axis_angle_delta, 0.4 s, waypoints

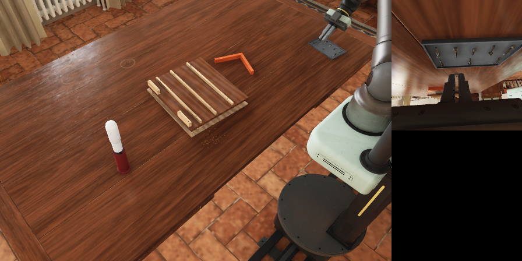R 441 -387 46, 6 75 -65, -100 7 -1, 6. Base. Camera -113 934 963, 47 -43 -77, -68 -73 0

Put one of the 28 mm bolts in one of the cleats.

position: 4.4 11.5 6.4; rotation: -0.13 -0.74 0.66 26.8; gripper: 0.0
base: 0.0 0.0 0.0
